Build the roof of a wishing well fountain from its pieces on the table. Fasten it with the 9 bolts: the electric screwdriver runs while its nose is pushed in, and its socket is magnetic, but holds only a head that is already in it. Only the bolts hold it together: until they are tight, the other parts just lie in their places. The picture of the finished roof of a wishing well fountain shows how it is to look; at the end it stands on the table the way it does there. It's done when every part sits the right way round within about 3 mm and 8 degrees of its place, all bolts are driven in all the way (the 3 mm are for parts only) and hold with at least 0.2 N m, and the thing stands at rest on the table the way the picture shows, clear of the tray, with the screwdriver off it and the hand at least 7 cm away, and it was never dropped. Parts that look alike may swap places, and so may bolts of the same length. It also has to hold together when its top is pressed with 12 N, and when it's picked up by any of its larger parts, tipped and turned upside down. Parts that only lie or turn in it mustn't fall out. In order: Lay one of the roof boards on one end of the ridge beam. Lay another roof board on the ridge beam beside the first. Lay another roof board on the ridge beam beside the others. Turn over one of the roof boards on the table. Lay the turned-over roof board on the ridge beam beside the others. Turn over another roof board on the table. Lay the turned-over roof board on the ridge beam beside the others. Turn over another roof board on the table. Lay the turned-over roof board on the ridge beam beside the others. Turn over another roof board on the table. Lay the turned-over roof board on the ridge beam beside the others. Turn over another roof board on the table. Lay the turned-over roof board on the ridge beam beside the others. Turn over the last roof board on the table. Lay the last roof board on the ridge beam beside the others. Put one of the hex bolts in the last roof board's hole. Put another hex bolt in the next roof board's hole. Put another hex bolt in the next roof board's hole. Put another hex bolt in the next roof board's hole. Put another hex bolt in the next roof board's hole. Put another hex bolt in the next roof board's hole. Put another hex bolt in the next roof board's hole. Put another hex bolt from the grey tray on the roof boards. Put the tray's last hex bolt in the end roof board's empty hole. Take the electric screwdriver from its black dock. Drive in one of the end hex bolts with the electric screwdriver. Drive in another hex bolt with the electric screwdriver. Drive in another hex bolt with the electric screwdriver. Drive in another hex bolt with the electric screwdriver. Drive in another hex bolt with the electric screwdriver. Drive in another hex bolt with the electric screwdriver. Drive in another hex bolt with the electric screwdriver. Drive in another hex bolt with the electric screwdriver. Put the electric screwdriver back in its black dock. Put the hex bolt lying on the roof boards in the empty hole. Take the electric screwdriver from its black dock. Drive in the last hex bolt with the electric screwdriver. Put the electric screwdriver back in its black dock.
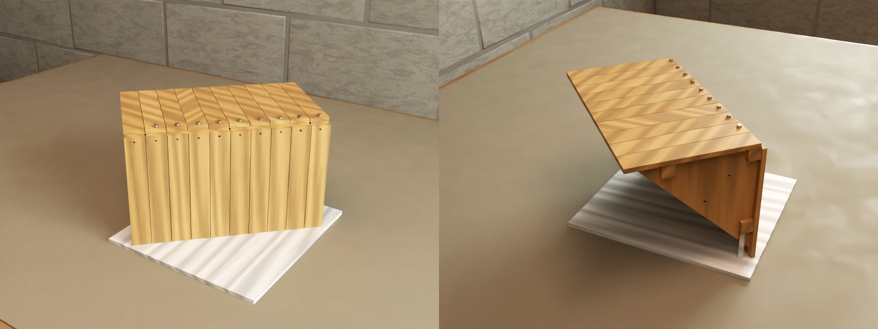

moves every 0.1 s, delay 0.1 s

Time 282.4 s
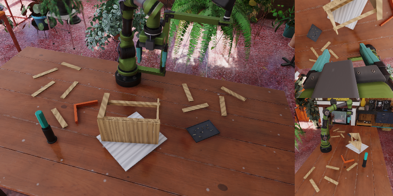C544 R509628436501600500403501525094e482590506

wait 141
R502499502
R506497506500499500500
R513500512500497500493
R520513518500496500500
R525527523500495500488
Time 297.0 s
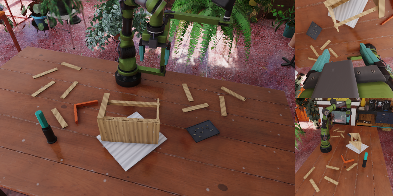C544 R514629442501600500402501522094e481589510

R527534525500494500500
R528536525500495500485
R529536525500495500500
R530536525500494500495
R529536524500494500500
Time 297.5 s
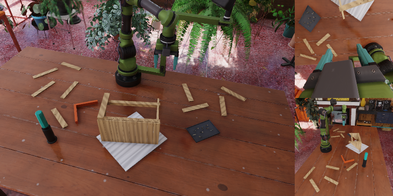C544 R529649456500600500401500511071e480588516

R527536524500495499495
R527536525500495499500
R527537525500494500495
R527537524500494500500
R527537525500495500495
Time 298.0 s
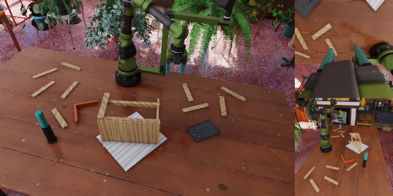C544 R543669470500600500400500501061e484589514

R526536525500495500500
R526536526500495499496
R527537525500494499500e516507479
R526537524500494499495
R525535522500495500500e521512474
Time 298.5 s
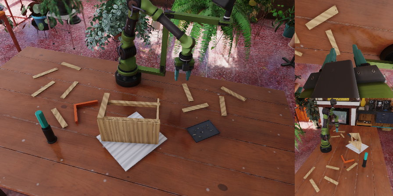C544 R558691486500600500400500490047e494592505

R524534522500495500497e523514473
R521533518500496499500e523516474
R517531515500497499500e521517477
R510525509e515515480
R504518503
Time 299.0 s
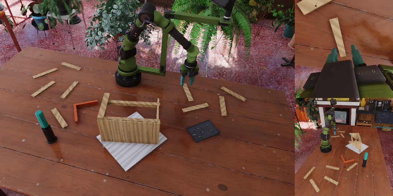C544 R566706494500600500401500485044e506600493

R501509500
hold
R500500500
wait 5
R500500500500499500495
R503507500
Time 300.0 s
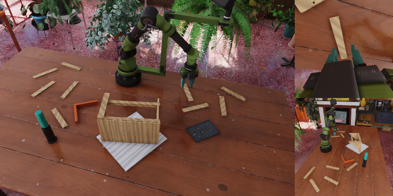C544 R566709494500600500401500484044e507601492

R507518499501500500494e511514484
R508523499501500500504e513518480
R506522500e512516484
R503516501
hold
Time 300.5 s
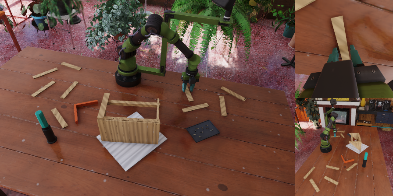C544 R569719494500600501401500484038e513609485

hold
R500500500499500500483
hold
R500500500500500500500
hold
R500500500500500500493
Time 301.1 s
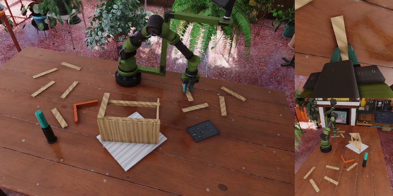C544 R569719494500600500401500484026e513609485

R500500500500500500504
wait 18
R500494499
R500482496
R500471489
R500464479e479489500
R499460471
R498459467
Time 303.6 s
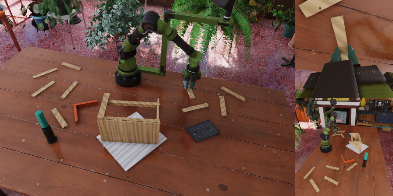C544 R569706488500600500401500484026e505603486

R497460466500501500500
R494463466500504500500
R488465466500509500500
R482467464500514501500
R475469465500521501500
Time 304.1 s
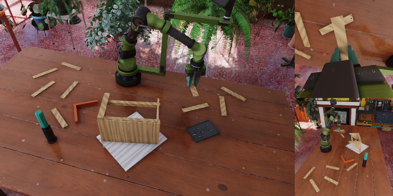C544 R566685469501600501400501493026e496599488

R468473468500528500500
R463477473500533500500
R461481477500536501500
R460485479500538501500
R459488480500538500500
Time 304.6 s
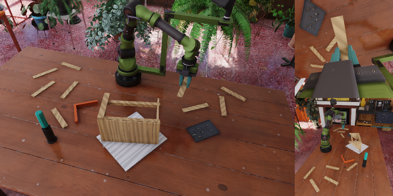C544 R547671451501600501417500556026e486594496

R459489481500538500500
R458490481500538501500
R457491481500538501500
R457492481500538500500
R457493481500537500500
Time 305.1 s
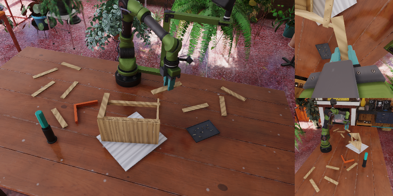C544 R527666441501600501468500595026e481591502

R457495482500537501500
R457497483500538501500
R456500484500538500500
R454502485500538500500
R454503487500538501500
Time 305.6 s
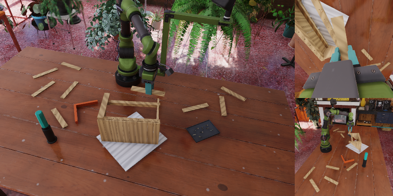C544 R501665429501600501545499589026e478591501

R454504488500538501500
R454505488499538501500
R454507489499538500500
R455508491500537500500
R457508493500536500500e488504490
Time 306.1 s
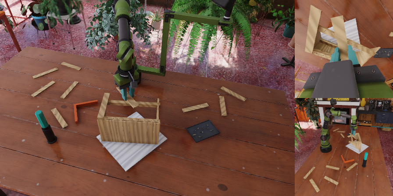C544 R479667422501600500590499544026e474592497

R461509493500533500500
R469510493500527500500
R480511495500518501500
R488509498500509501500
R495505500500503500500
